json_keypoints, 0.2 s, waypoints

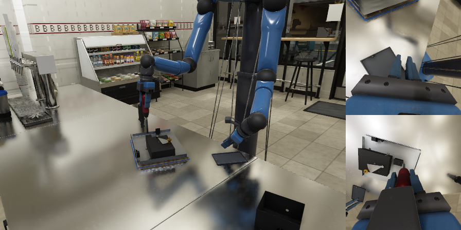R 593 -174 225, 17 2 -98, 0 -100 -2, 36. L 386 203 62, 1 -68 -73, -94 -24 22, 16. Base. Camera 1234 821 597, -60 -72 -35, -76 65 -3
{"right": {"points": [572.5, -175.8, 342.7, 593.3, -145.7, 225.0, 593.4, -201.4, 224.0]}, "left": {"points": [384.8, 285.5, 149.1, 368.7, 199.0, 65.5, 402.9, 207.9, 57.6]}, "base": [0.0, 0.0, 0.000]}

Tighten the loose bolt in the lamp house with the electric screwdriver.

{"right": {"points": [572.2, -174.1, 322.9, 592.9, -161.9, 204.9, 593.0, -182.4, 204.5]}, "left": {"points": [385.0, 286.3, 148.5, 369.0, 199.7, 65.0, 403.2, 208.6, 57.1]}, "base": [0.0, -0.1, 0.000]}
